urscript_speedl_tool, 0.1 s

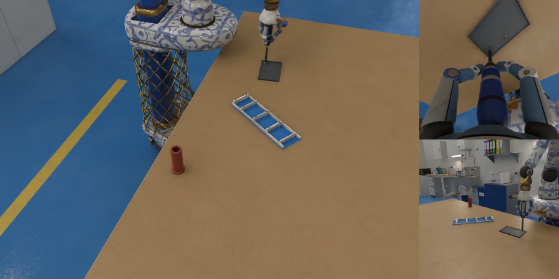R 248 930 1558, 0 100 0, -100 0 -9, 21, tips 0 -18 146, 21 10 146, -10 9 145. Base. Camera 1056, -1 71 71, 100 1 0

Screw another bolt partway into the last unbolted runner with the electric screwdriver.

speedl(in_tool([0.001, -0.002, 0.008, 0.00, 0.00, 0.00]), a=5)
rq_move(219)
set_thumb([0.000, 0.000, 0.000])
set_index([0.000, 0.000, 0.000])
set_middle([0.000, 0.000, 0.000])
set_base([0.000, 0.000, 0.00])
